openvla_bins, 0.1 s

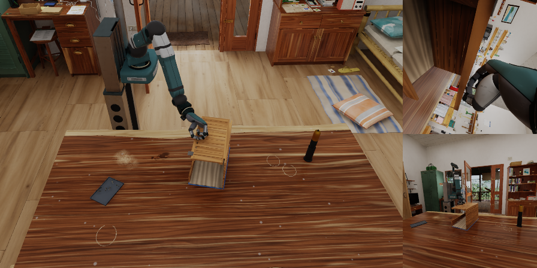R -15 29 1526, -8 94 -34, 99 3 -16, 0, tips 17 38 106, 19 53 108, 6 43 72. Base. Camera 1282, 1 -73 -69

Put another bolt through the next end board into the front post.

128 128 128 128 128 128 35 127 120 128 127 138 128 128 128 128 128 128 128
